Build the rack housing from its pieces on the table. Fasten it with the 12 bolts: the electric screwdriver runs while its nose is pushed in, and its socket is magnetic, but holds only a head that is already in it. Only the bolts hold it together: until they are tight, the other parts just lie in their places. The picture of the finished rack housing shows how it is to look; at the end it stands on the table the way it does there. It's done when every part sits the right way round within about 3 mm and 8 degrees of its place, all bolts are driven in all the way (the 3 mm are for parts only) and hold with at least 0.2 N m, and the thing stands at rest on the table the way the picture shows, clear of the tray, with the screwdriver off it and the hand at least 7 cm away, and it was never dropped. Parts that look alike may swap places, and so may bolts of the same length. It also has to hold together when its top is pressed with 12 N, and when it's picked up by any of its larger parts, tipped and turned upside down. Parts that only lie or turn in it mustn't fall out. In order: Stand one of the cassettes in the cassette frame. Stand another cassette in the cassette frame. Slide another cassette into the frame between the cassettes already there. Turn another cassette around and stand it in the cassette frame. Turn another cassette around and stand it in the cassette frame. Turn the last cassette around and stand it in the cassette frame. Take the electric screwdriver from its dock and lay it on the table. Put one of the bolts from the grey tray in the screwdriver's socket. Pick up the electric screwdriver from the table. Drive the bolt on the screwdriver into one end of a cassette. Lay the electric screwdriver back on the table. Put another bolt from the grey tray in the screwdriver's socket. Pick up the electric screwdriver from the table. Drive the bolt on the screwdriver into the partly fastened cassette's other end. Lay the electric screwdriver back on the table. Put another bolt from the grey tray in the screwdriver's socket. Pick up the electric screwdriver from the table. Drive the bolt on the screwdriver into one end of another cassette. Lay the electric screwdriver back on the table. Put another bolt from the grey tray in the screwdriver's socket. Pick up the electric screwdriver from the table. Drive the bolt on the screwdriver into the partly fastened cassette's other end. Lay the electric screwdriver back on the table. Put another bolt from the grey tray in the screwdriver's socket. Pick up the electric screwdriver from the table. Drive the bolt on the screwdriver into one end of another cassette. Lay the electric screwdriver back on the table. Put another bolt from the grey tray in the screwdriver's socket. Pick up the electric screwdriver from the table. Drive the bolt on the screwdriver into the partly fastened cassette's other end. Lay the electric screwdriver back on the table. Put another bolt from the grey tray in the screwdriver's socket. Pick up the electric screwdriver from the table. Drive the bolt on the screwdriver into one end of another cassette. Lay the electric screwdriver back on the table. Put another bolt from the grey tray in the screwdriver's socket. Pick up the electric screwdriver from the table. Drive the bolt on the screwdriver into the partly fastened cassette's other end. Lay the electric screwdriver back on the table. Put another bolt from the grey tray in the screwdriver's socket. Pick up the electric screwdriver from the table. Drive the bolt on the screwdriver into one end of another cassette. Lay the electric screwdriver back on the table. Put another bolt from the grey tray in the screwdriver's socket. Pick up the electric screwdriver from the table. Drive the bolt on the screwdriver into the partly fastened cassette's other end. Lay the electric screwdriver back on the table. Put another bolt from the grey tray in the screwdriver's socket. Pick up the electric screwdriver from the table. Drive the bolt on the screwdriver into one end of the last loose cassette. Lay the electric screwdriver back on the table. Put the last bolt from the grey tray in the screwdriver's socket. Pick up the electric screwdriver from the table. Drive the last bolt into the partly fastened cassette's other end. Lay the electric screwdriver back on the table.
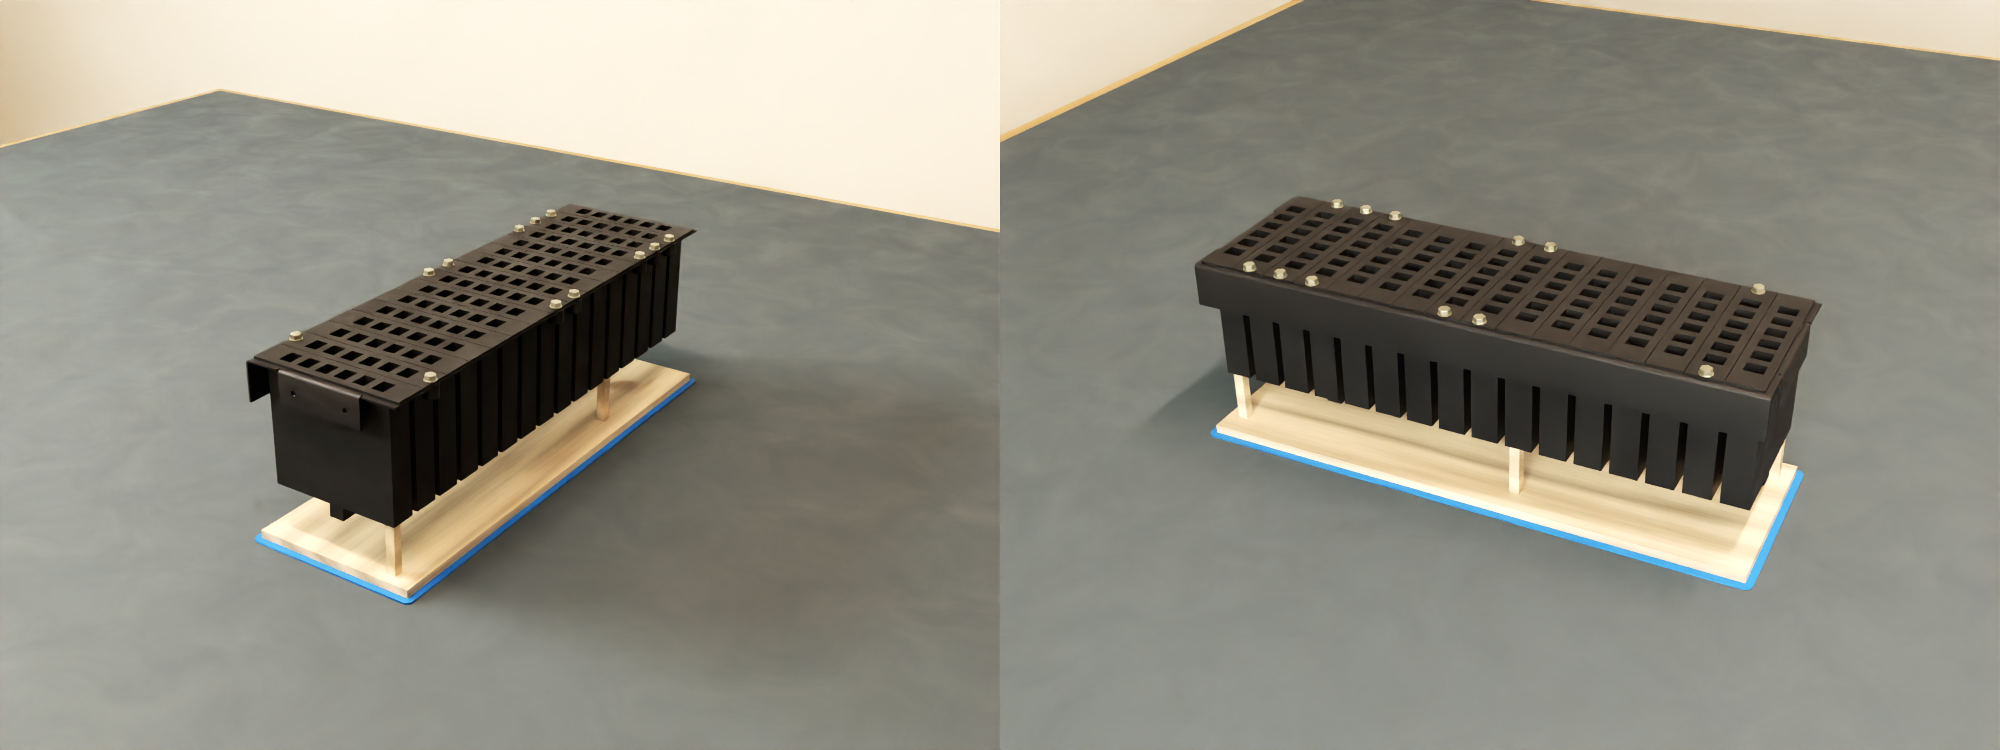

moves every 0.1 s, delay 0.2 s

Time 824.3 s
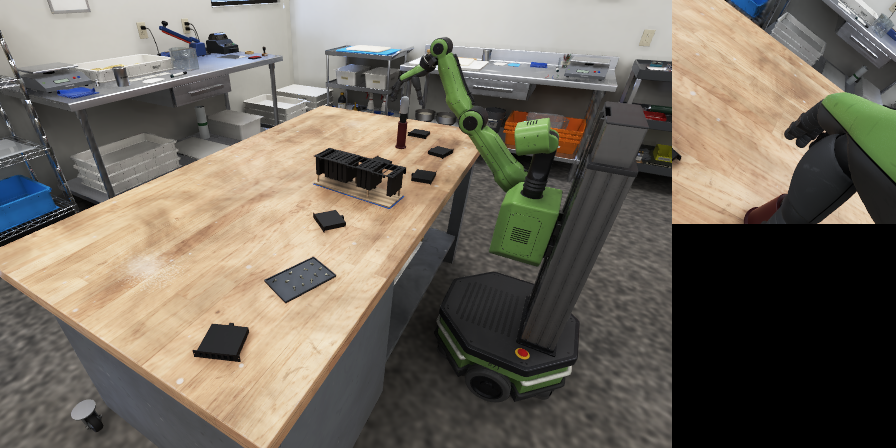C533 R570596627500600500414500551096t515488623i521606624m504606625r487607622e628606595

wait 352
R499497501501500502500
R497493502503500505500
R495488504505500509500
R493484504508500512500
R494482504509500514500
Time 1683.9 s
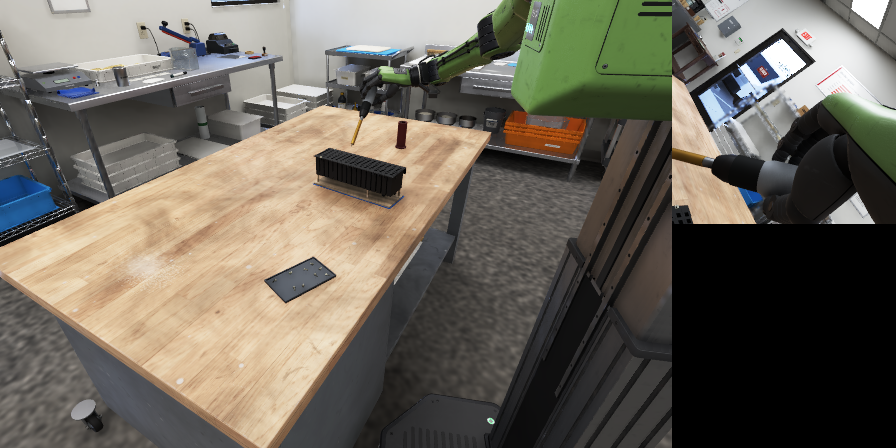C533 R526575552434572524425439477028t515524624i523568625m506567625r490543556e594524488

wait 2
R500496499
R500489499
R500481499e500482500
R500476499e500478500
R501476499e500478500
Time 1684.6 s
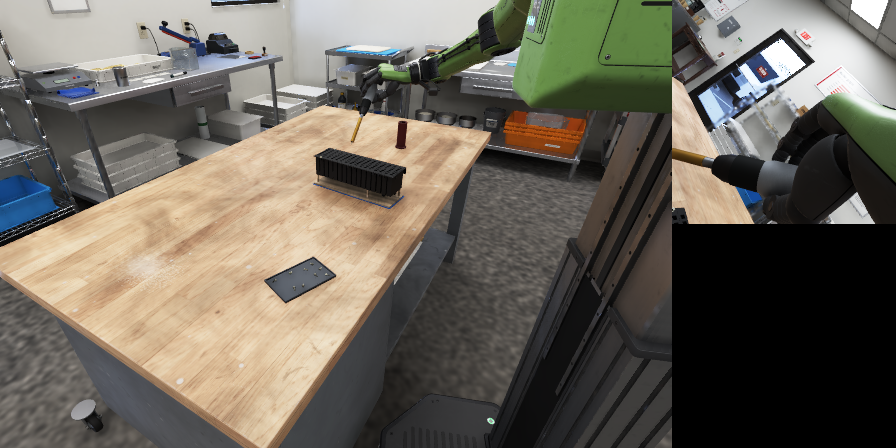C533 R526572552434572524425439477028t515524624i523568625m506567625r490543556e594522488

R501482499
R500491499t501521494
hold
R500499500
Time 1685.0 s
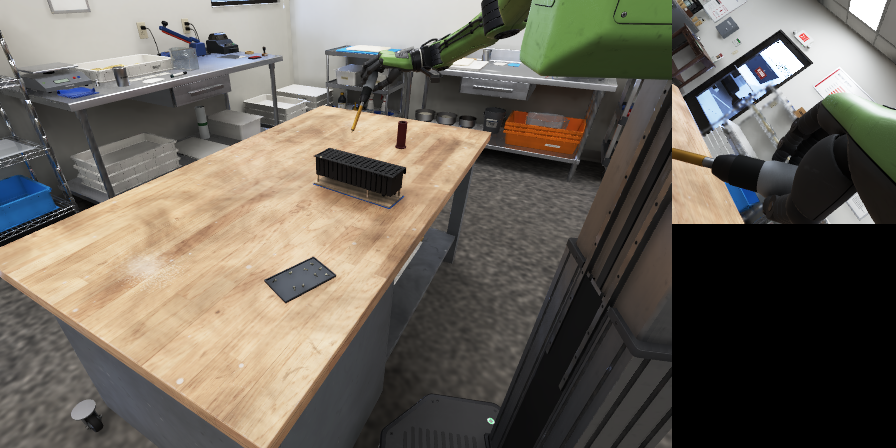C533 R526564552434572524425439477028t515524624i523568625m506567625r490543556e594513488

hold
hold
hold
hold
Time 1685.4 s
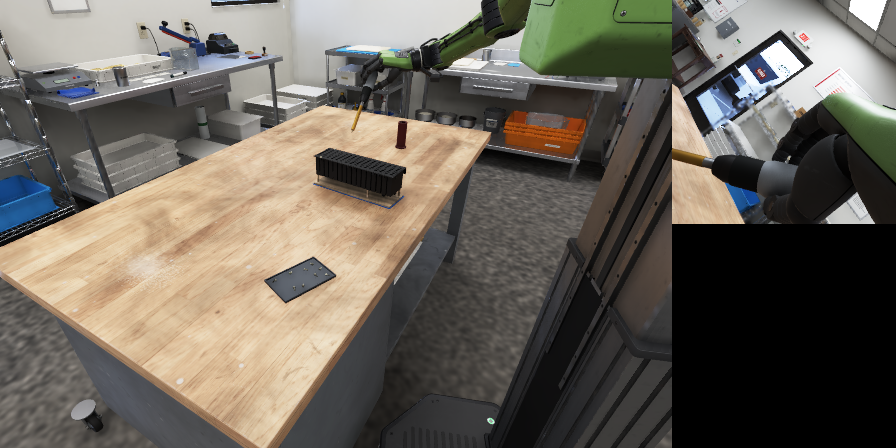C533 R526564552434572524425439477028t514524624i523568625m506567625r490543556e594513488

R499502500504500499500
R498505500509499498500
R497509500514498496500
R495512500518498495500
R495513499521497495500
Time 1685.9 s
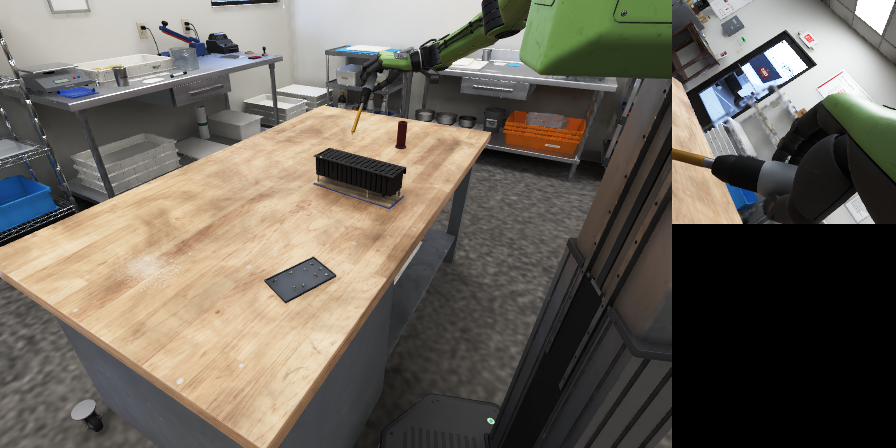C533 R525565553435571528424441472028t514524624i523568625m506567625r490543556e594513488

R497512500521497494500t502521494
R498511500520497494500
R497511499520496494500
R497511498520496493500
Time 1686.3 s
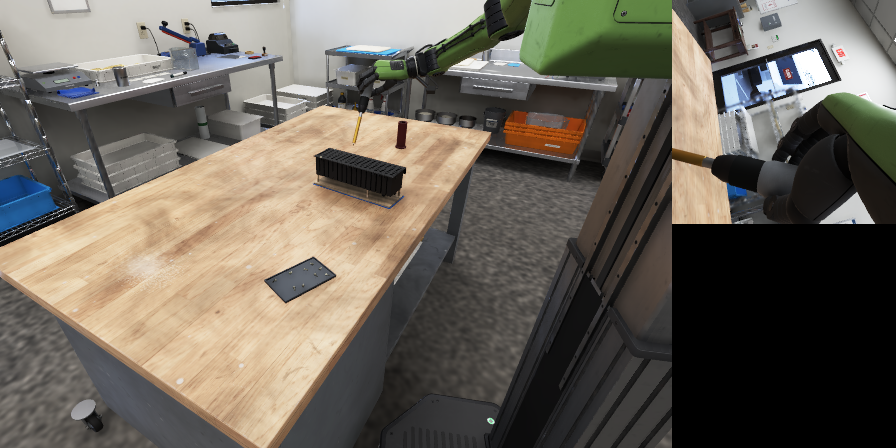C533 R524571554439565546421459455028t514524624i523568625m506567625r490543556e596514487

R498510498520496493500
R499508497518495494500
R499507497515496495500
R499505497511497496500
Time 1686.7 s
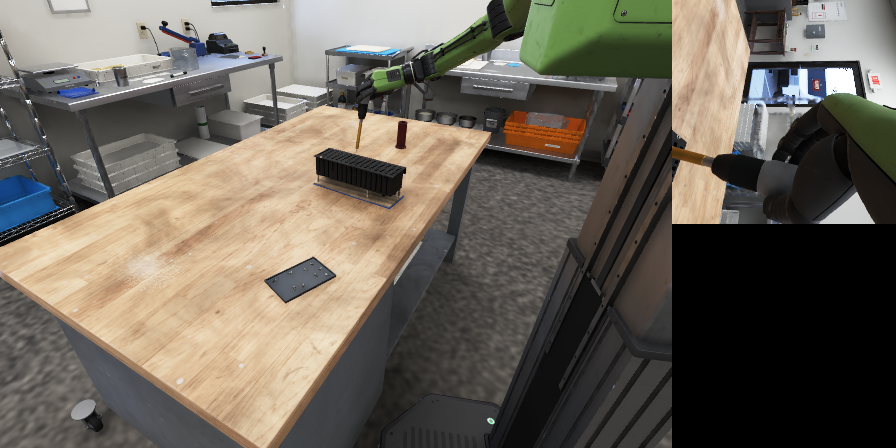C533 R522575554442555560421483441028t515524624i523568625m506567625r490543556e597514487

R500503498508498497500m500492497
R499500498505499498500
R500499499
R500499499
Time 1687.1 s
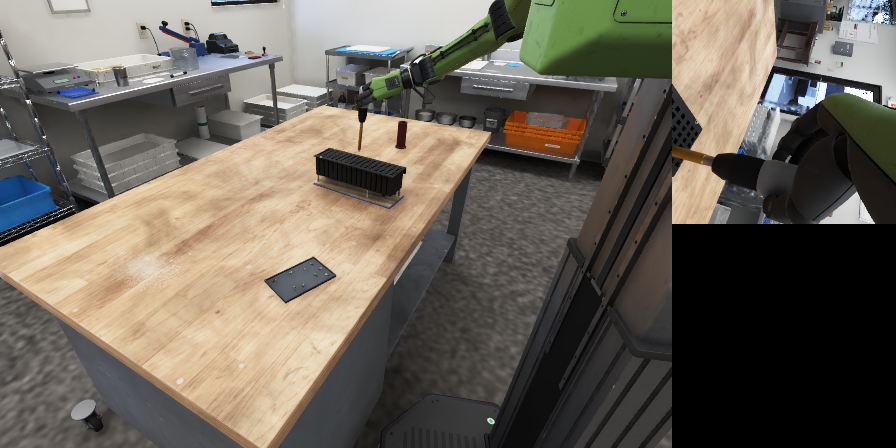C533 R522578553442547567424499435028t515524624i523568625m506567625r490543556e598514486

hold
hold
hold
Rt500520494
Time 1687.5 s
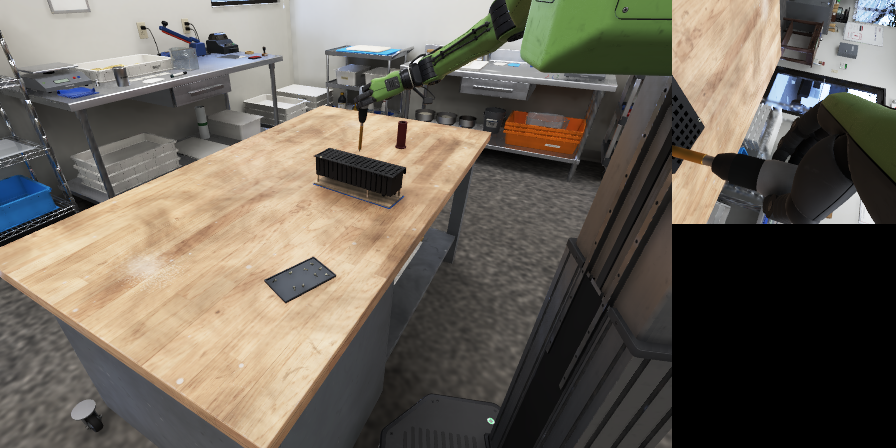C533 R522578553443547567424500435028t515525624i523568625m506567625r490543556e599514486

hold
hold
hold
hold
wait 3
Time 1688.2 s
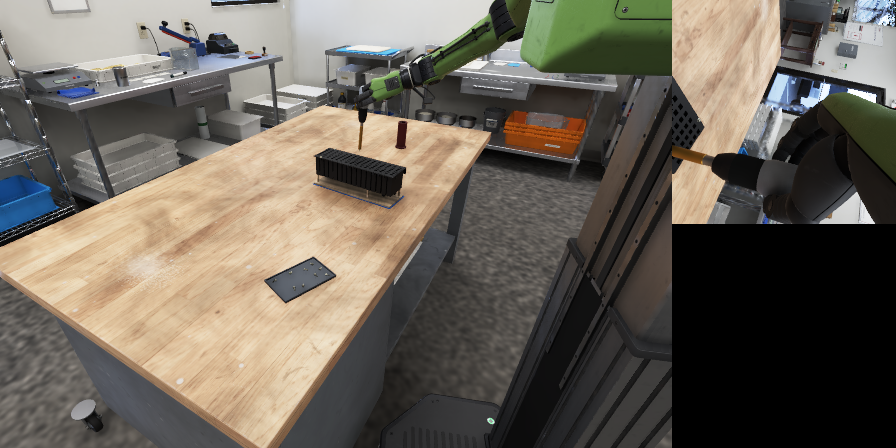C533 R522578553443547567424500435028t515525624i523568625m506567625r490543556e599514486

hold
hold
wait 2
R500500499499500499500
R501501498498501498500
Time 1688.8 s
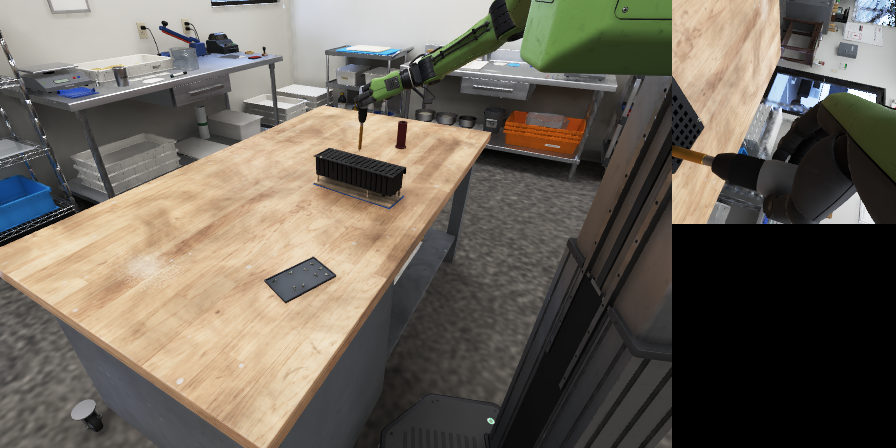C533 R522578553443547567424500435028t515525624i523568625m506567625r490543556e599514486

R501502497497502498500
R502501497497502498500
R501502497498502498500
R500502498499501499500
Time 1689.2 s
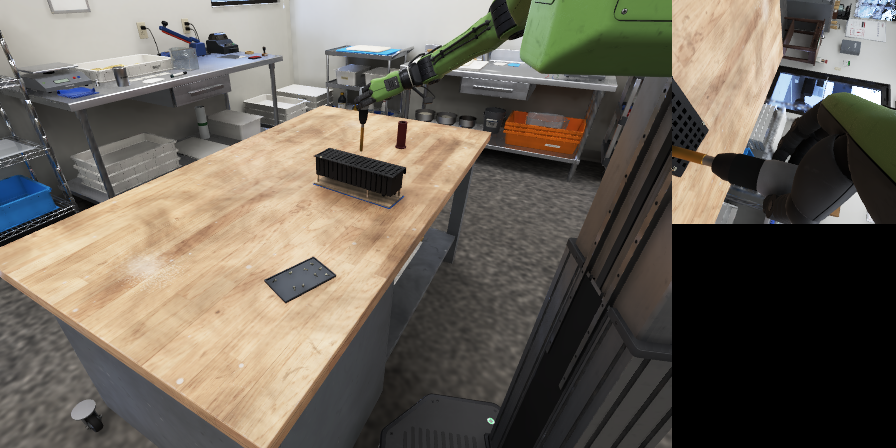C533 R522579553445550567423500436028t515525624i523568625m506567625r490543556e599513487

R500502499499501499500
R500501500
hold
hold
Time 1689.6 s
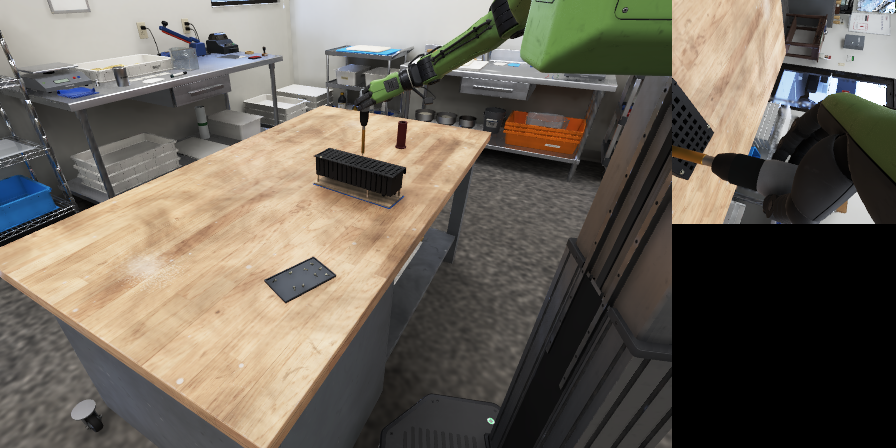C533 R523580552448553567421500438028t515525624i523568625m506567625r490543556e600512487

hold
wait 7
R499500500500501500500t499520494
R499501501500502500500
R499502501500502501500
